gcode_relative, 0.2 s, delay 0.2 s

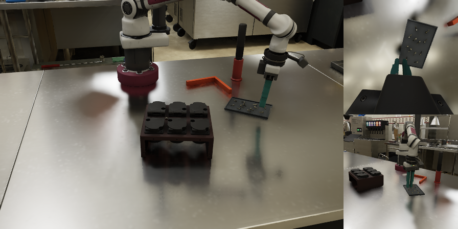R 399 355 55, -4 -7 -100, -86 50 0, 9. Camera 1201 -133 531, -84 19 -51, 22 98 1

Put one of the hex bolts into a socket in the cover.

G91 G1 X-1.8 Y4.0 Z-6.7 A-0.1 B-0.2 C-0.4 S9.7
